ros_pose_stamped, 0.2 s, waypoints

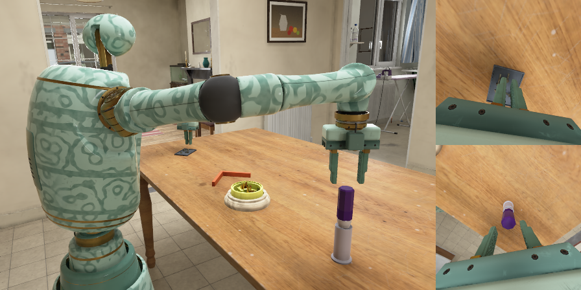R 484 -603 214, 0 0 -100, 81 -59 0, 49. L 596 507 50, 0 1 -100, 64 -77 -1, 11. Base. Camera -106 -1048 486, 48 84 -26, 86 -50 -4
right_pose: {position: {x: 0.4839, y: -0.6035, z: 0.2140}, orientation: {x: 0.890, y: 0.455, z: 0.001, w: 0.002}}
right_gripper: {position: 0.0486}
left_pose: {position: {x: 0.5958, y: 0.5067, z: 0.0504}, orientation: {x: -0.941, y: -0.339, z: 0.001, w: 0.003}}
left_gripper: {position: 0.0106}
base: {forward: 0.0000, left: 0.0000, turn_left: 0.000}

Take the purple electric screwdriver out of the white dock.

right_pose: {position: {x: 0.4841, y: -0.6036, z: 0.2143}, orientation: {x: 0.890, y: 0.455, z: 0.001, w: 0.003}}
left_pose: {position: {x: 0.5958, y: 0.5068, z: 0.0504}, orientation: {x: -0.941, y: -0.339, z: 0.001, w: 0.003}}
